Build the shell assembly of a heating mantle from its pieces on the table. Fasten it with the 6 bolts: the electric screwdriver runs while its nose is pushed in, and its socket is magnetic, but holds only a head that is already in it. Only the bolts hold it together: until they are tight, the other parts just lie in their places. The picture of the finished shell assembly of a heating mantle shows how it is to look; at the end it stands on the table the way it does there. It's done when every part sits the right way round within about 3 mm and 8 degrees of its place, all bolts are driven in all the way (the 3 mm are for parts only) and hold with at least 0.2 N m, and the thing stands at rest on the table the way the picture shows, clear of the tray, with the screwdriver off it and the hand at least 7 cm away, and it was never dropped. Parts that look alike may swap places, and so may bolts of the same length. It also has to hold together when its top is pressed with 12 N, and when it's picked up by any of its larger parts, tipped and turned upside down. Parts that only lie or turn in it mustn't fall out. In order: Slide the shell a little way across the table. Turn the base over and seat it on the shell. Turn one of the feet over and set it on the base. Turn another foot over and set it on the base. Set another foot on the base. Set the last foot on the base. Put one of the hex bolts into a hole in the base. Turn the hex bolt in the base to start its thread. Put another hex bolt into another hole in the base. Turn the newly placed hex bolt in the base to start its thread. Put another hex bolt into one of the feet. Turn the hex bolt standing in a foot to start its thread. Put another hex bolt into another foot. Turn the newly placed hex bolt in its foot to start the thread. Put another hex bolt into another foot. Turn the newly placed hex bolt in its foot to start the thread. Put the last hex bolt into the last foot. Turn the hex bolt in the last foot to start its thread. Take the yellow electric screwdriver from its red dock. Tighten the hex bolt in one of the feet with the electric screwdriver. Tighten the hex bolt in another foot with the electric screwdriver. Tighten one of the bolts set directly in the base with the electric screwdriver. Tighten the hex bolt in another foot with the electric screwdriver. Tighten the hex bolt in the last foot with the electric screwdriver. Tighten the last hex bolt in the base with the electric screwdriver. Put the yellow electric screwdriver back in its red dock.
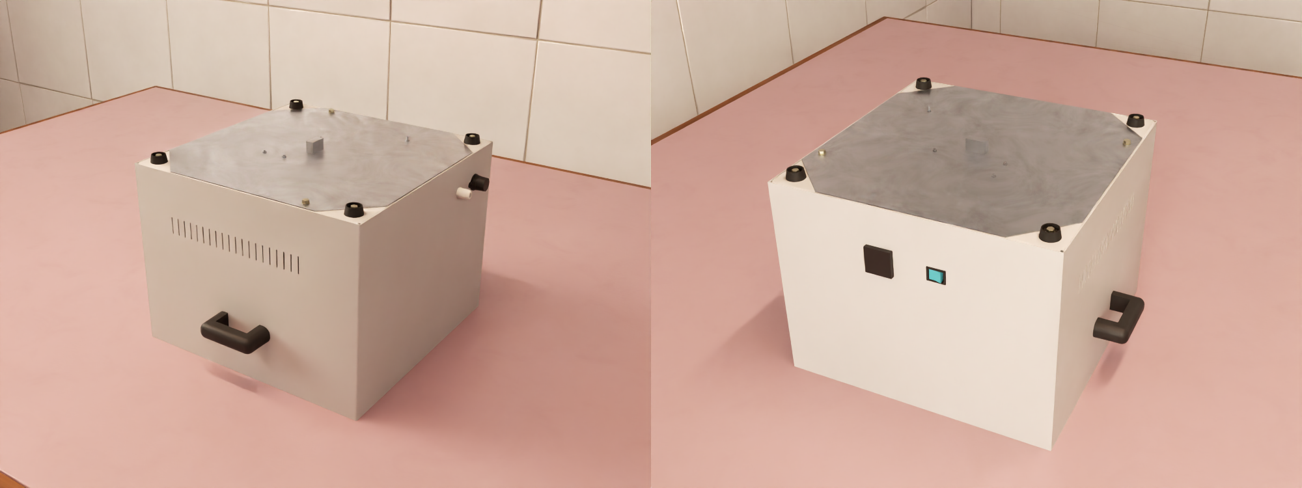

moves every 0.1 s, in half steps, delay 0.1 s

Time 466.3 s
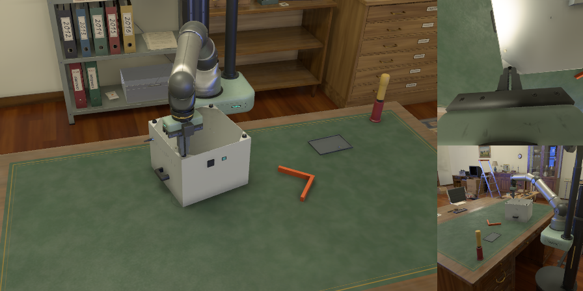C534 R479711553501600502582498557005e483653644

R500504500500408500500
R498504501500410500500
R498504501500410500500
R498504501501410502500
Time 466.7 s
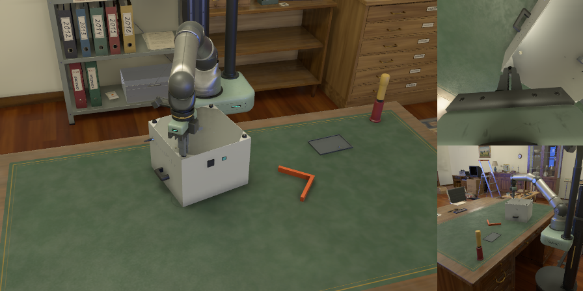C534 R479711554500600501518499598005e479653644

R498504501501408502500
R498504501500408500500
R498504501500408500500
R498504501501410502500
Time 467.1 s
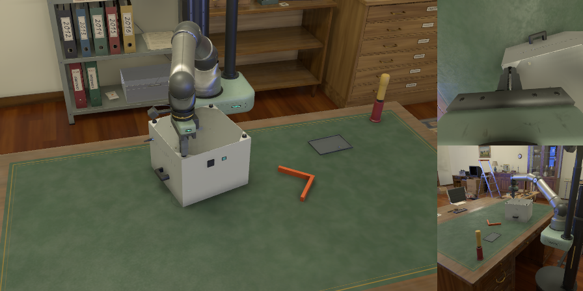C534 R479711554499600500449499586005e477654644

R498504501503410500500
R500504500502408499500
R500504500500426500500
R500504500500494500500
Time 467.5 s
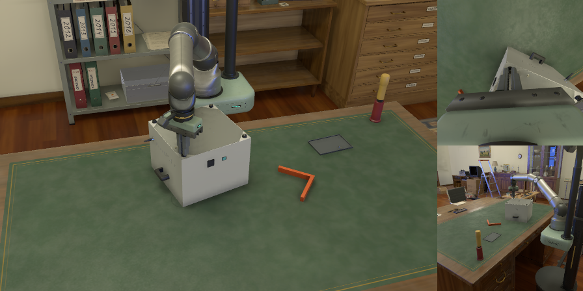C534 R478711554499600500409499541005e475655644

R500504500502560499500
R500504500500588500500
R500504500501592502500
R500504500500592500500
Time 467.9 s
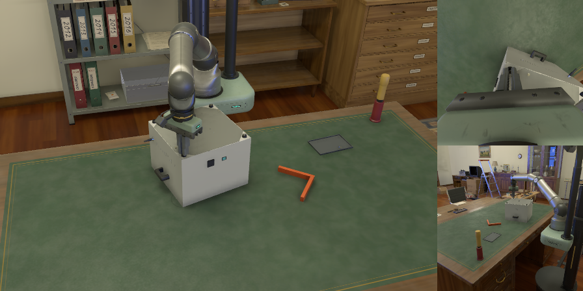C534 R478711554499600500422499563005e476654644

R500504500500594500500
R498504501500594500500
R498504501503592500500
R498504501503592500500
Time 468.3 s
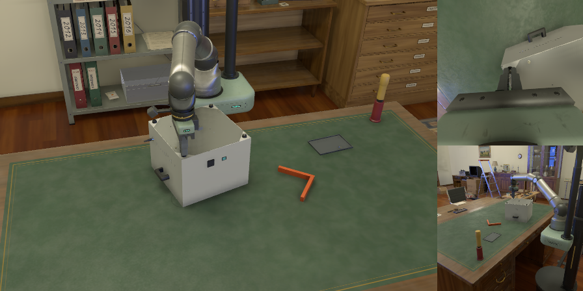C534 R479711554499600501481499598005e478653644

R498504501500592500500
R498504501500592500500
R498504501501594502500
R498504501501594502500
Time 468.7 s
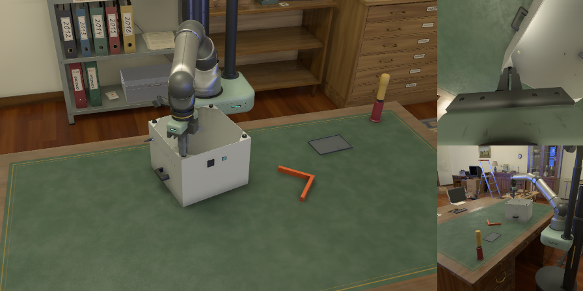C534 R479711554501600501548499588005e481653644

R498504501501592502500
R498504501502592499500
R498504501502592499500
R498504501501592502500
